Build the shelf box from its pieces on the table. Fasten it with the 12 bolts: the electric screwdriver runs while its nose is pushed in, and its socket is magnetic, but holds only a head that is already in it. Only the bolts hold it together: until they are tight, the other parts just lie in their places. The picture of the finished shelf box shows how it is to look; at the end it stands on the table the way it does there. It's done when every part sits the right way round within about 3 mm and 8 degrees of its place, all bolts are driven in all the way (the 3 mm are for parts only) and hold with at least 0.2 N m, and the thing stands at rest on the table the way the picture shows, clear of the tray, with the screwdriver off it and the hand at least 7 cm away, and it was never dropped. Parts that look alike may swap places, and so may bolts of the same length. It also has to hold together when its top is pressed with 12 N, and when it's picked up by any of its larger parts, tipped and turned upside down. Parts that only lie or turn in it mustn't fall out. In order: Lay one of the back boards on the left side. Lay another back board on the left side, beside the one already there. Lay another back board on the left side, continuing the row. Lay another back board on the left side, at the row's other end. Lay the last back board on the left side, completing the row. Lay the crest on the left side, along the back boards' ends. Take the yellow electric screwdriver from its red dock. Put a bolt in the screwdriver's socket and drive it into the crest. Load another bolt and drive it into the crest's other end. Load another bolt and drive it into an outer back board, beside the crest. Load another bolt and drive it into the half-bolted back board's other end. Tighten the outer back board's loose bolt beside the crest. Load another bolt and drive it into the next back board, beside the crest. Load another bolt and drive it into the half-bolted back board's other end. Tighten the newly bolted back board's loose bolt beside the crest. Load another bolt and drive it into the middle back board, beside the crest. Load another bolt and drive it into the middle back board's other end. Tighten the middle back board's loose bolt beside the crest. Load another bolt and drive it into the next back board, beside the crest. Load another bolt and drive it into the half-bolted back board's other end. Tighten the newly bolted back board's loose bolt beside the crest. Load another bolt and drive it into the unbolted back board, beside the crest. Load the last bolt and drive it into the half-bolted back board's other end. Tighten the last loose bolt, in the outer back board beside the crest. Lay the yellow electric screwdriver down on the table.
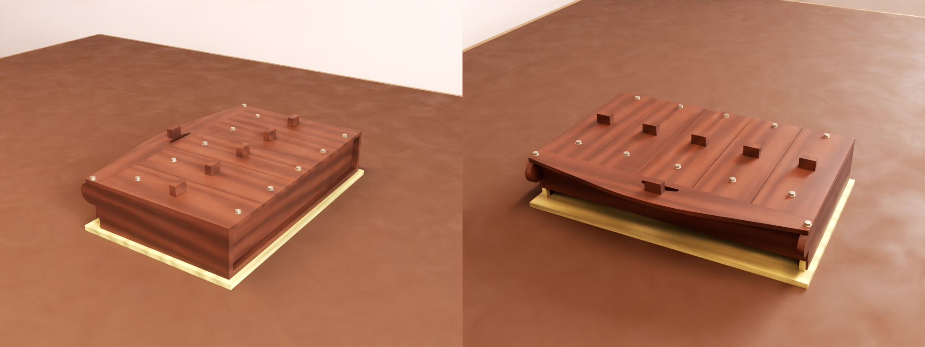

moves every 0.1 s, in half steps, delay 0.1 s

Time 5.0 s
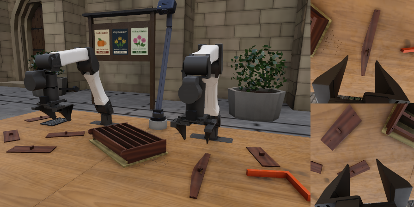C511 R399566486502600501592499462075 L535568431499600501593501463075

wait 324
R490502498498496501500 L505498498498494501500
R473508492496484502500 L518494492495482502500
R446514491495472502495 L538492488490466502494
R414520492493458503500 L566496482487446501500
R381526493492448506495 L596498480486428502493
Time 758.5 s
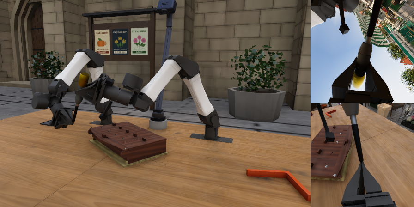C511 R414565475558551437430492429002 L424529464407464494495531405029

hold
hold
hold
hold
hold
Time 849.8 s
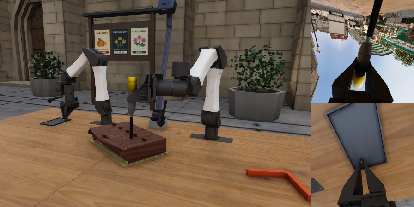C511 R359588586494600502417494555012 L475534446400497501499500400029

R506514504498502495500
hold
R503512503
hold
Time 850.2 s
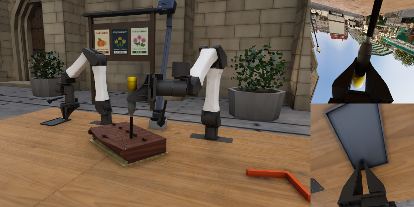C511 R359589586496600501417496556012 L475534446400497501499500400029

hold
hold
hold
hold
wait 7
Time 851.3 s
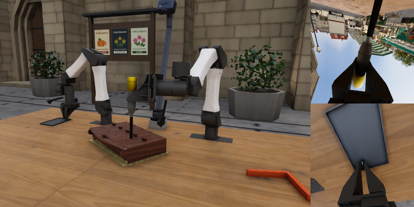C511 R359590586496600501417496556012 L475534446400497501499500400029

hold
hold
hold
hold
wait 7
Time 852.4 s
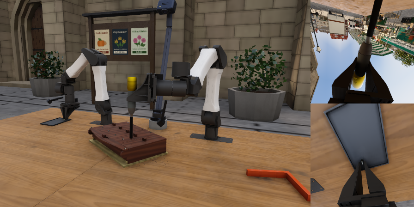C511 R359590586496600501417496556012 L475534446400497501499500400029

hold
hold
hold
hold
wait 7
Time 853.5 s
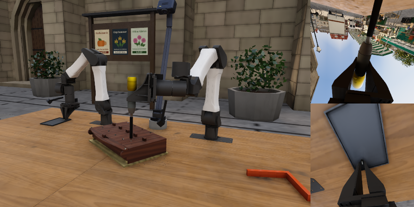C511 R359590586496600501417496556012 L475534446400497501499500400029

R502508504499502498497
hold
R505508502498502496497
hold
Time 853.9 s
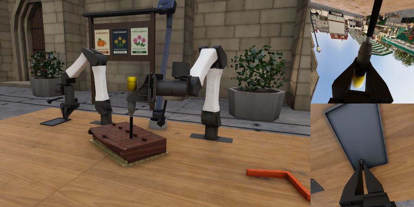C511 R359590586495600501417495556002 L475534446400497501499500400029

hold
R503506503
R503502501499500498497
R497488503502500504500
